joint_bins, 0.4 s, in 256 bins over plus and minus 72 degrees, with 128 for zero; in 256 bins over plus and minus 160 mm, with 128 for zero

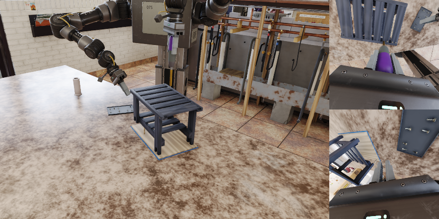R joints 77 38 -114 123 -25 -20 11, 402 -73 119, 11 63 -77, -57 -60 -57, 10. L joints 126 28 -108 121 -71 25 -42, 448 179 380, 3 -3 -100, -71 -70 0, 33. Torso joints 782. Base. Camera 1478 518 624, -85 -30 -44, -35 94 3

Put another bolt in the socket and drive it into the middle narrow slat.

133 117 129 123 105 128 197 23 127 128 128 128 128 127 129 0 128 128 128 128
